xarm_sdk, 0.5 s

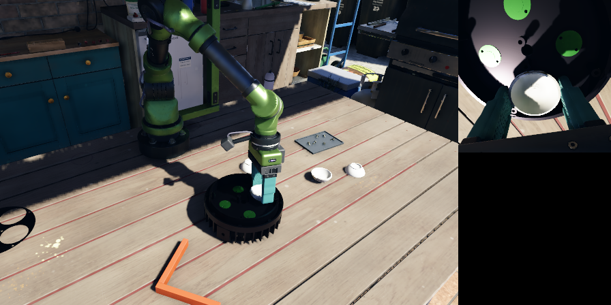R 428 54 76, 12 -5 -99, -92 36 -13, 59. Camera 861 -393 590, -66 51 -55, 59 80 4
arm.set_servo_cartesian([427.8, 53.9, 76.1, -172.4, -0.1, -111.3])
arm.set_gripper_position(534)

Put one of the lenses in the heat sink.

arm.set_servo_cartesian([431.8, 52.0, 74.6, -177.9, 0.1, -111.3])
arm.set_gripper_position(476)
